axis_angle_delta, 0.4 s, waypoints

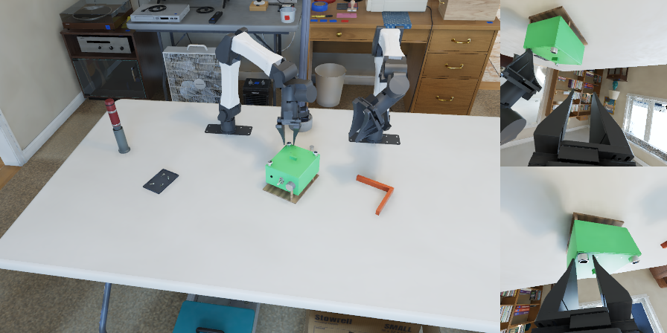R 277 -20 116, 50 2 -87, -2 100 2, 30. L 342 200 202, 50 -71 -50, 82 57 0, 32. Camera 1448 96 979, -75 -17 -64, -18 98 -5

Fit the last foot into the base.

right position: -0.1 -0.1 0.4; rotation: -0.85 0.53 0.00 0.4; gripper: 3.2
